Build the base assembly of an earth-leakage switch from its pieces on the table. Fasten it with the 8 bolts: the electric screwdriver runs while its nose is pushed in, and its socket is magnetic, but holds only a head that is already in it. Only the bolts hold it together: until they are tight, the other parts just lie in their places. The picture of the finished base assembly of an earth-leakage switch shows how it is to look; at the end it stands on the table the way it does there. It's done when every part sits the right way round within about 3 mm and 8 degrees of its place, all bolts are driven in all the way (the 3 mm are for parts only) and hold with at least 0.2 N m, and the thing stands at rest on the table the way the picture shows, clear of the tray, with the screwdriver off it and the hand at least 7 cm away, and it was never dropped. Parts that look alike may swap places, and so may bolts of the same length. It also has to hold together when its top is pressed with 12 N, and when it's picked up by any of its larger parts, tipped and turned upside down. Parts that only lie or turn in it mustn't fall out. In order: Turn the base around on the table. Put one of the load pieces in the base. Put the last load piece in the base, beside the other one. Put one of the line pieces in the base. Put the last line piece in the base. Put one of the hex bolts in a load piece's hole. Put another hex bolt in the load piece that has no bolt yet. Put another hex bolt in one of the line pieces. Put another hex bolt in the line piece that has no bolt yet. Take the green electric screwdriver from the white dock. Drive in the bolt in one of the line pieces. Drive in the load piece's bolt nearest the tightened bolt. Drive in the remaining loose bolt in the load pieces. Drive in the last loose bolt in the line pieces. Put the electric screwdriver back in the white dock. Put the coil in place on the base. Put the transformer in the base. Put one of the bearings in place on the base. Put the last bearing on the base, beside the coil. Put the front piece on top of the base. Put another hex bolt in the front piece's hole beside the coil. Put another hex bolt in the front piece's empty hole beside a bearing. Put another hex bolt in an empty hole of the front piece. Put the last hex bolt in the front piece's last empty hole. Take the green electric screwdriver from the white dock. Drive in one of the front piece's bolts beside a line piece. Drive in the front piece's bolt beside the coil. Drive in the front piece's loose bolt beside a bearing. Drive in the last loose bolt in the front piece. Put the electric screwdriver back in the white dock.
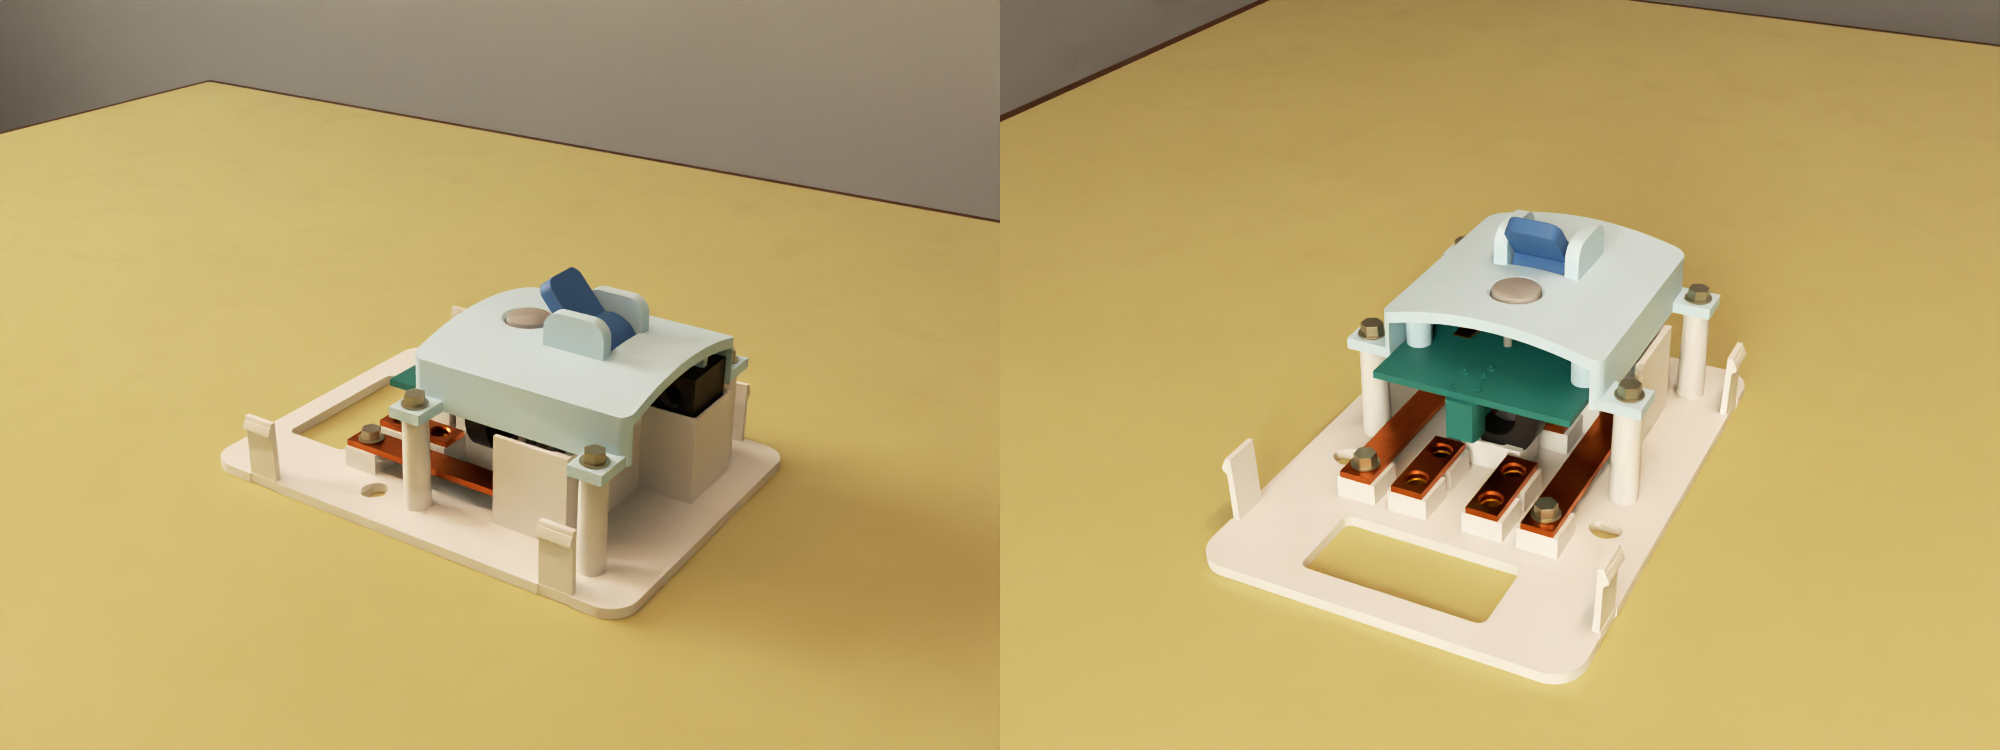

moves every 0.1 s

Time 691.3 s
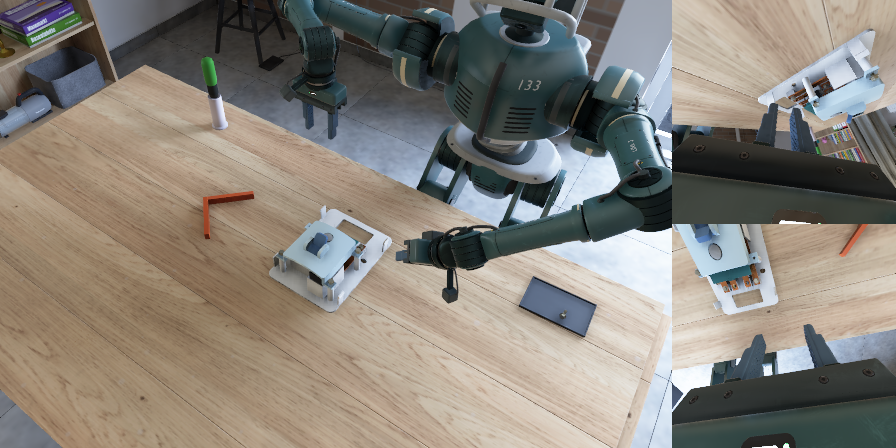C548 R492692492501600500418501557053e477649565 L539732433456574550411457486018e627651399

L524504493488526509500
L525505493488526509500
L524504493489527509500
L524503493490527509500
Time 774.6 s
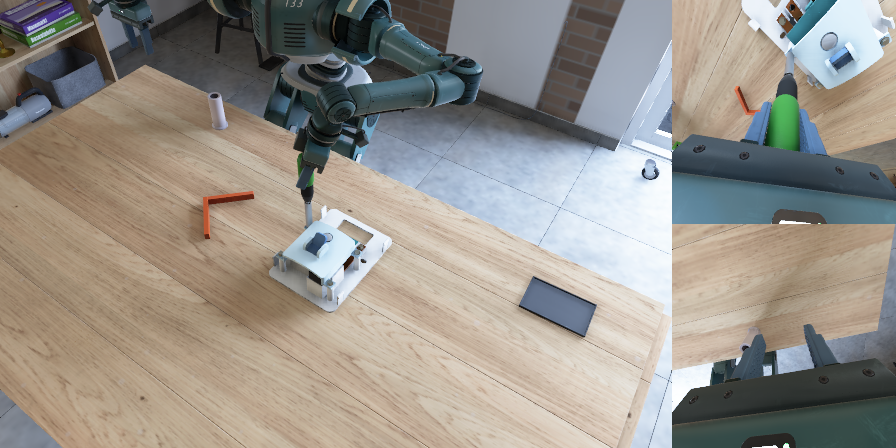C548 R368693579501600500418501558053e354649651 L482702462466594503491500400034e566662497

L500511499
hold
L500511499
L500511500
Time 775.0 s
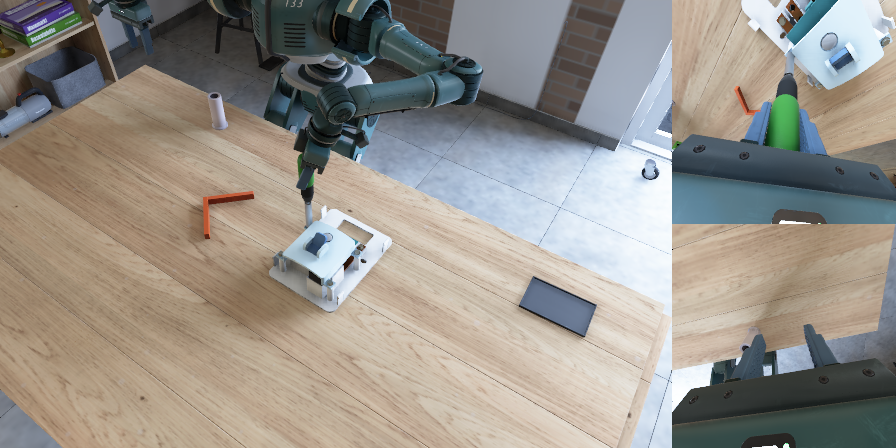C548 R369693579501600500418501558053e354649651 L482702462466594503491500400034e566662497

hold
L500511499
L500511499
hold
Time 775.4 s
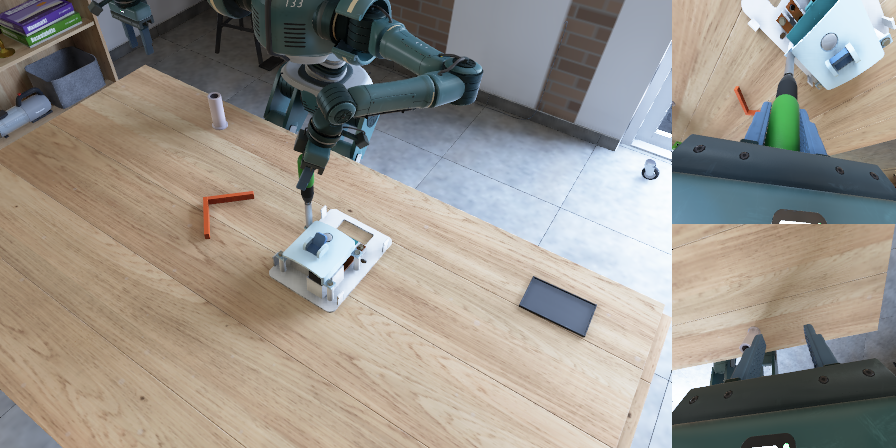C548 R369692579501600500418501558053e354649651 L482702462466594503491500400034e566662497

hold
L500511500
hold
L499511500
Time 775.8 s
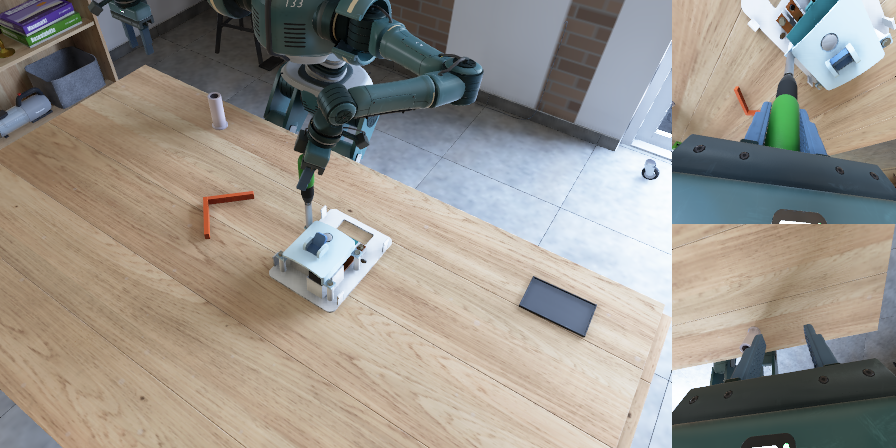C548 R369692579501600500418501558053e354649651 L482703462466594503491500400034e566662497

L500511499
hold
hold
hold
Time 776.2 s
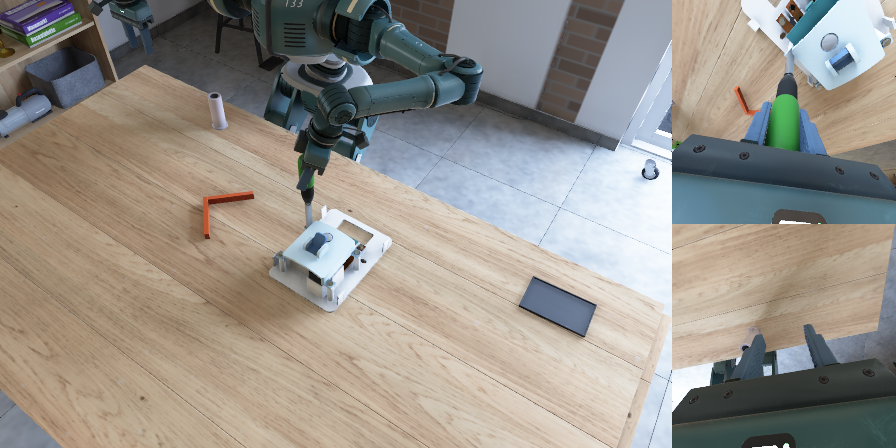C548 R369692579501600500418501558053e354649651 L482703462465594503492500400034e566662497

hold
Le498526498
hold
hold
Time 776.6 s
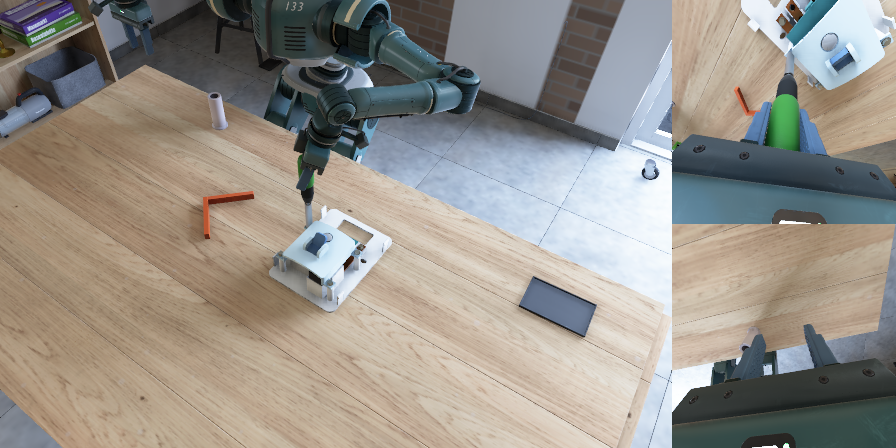C548 R368693579501600500418501558053e355651651 L482703462466594503491500400034e565668496

L500510500
L500508500
L500505499
L500501499
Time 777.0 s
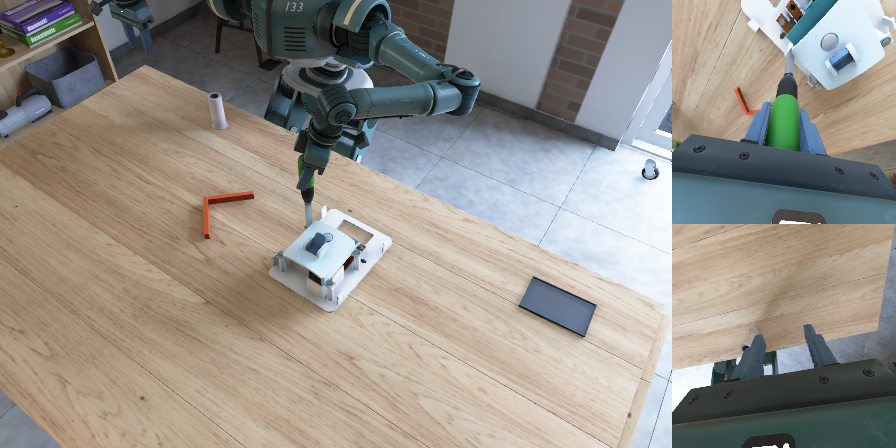C548 R368692579501600500418501558053e355651651 L482703462465594503491500400034e565668496

L499495500
L498489502500501500500
L495485508500503500500
L491480516500505500500
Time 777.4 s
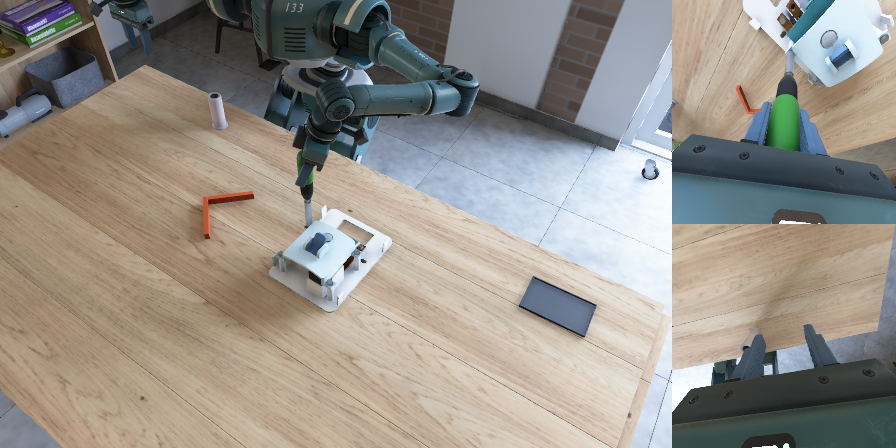C548 R369692578501600500418501558053e355651651 L482699463466594504489500401034e564668495

L486483525499508499500
L481486532499511498500
L476490540499513498500
L473493544499514498500
